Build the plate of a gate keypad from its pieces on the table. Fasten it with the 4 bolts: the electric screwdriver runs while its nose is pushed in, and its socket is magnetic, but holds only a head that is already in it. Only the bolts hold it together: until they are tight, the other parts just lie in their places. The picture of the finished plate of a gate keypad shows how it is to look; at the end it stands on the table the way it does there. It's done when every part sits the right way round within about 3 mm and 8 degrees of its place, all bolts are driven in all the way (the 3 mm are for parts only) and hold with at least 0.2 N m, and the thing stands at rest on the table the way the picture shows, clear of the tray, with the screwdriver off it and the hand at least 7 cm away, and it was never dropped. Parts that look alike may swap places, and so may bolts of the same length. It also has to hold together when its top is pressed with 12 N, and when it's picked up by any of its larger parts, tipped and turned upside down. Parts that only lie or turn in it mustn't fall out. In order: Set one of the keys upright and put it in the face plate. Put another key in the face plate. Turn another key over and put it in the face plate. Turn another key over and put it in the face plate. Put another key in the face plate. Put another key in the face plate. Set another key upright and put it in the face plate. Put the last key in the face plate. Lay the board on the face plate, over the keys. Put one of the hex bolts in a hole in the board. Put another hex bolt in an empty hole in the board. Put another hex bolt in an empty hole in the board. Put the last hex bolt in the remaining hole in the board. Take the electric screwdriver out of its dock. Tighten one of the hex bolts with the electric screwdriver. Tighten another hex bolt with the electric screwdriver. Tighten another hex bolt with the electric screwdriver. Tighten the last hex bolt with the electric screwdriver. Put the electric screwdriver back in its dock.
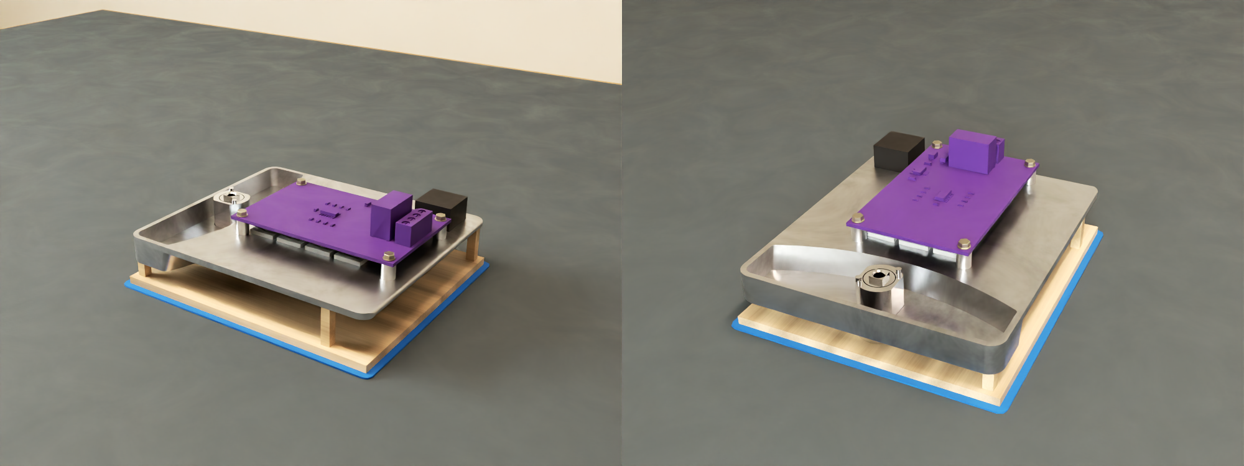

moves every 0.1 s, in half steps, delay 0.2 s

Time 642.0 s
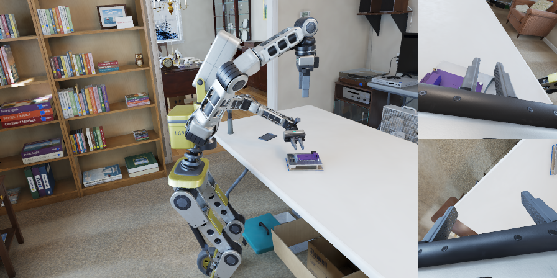C521 R577572528500600500516500599110e514552515 L605676638504530405400499496026e542631713

R500444500e498436492 L500446500e498444496
R500452500e498440487 L500454500e498452496
R502466499e499450485 L500466500e497466495
R503482501e500468487 L500482500
hold
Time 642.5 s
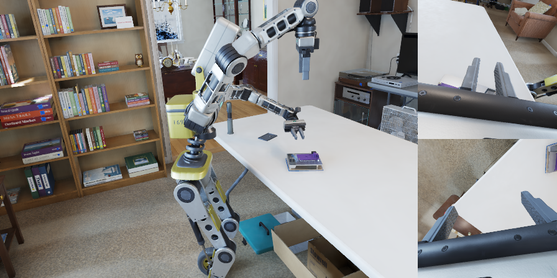C521 R576557528500600500516499599110e514538516 L605662638504531405400499496026e542615714

hold
hold
hold
hold
hold
hold
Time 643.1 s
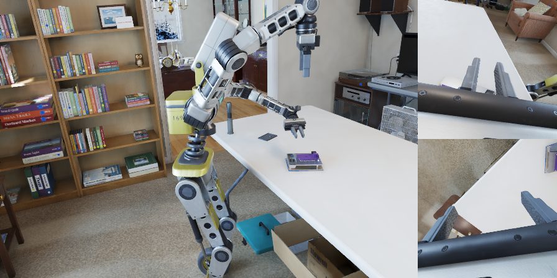C521 R577556528500600500516500599110e514534514 L605661638504530405400499496026e542613713

hold
L497500504500498504500
L498502510502496513500
L496508522507490528500
L492512533510486542500
L491516545513478556500
L492518555516472564500
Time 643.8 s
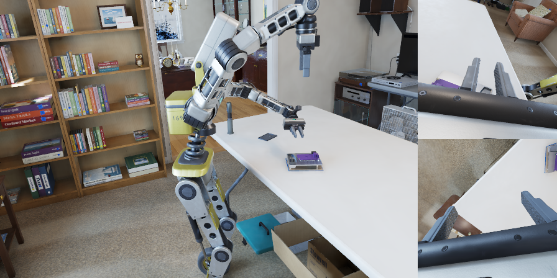C521 R577556528500600500516500599110e514534515 L605661641504533406401488492026e541611714

L489518559517470565500
L489518559515468566500
L491518558515464566500
L490516556517462565500
L488516557518460563500
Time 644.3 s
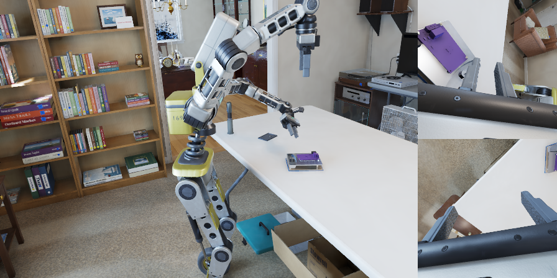C521 R577556528500600500516500599110e514534515 L602666655504548412429440464026e538606718

L488516557517456561500
L491518558516454559500
L491518558516454559500
L489516559517450556500
L488516557518448554500
